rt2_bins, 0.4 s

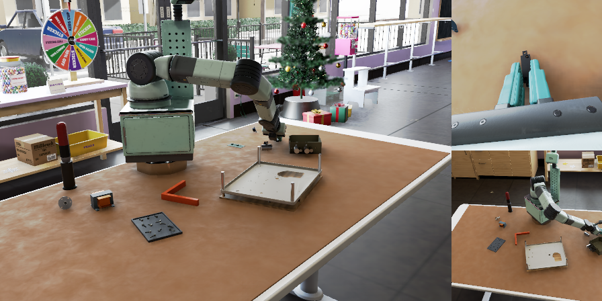R -284 492 20, -74 28 -61, 37 93 -2, 14. Camera 1654 178 572, -95 4 -30, 5 100 -2

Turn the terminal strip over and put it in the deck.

0 130 127 140 141 119 134 224
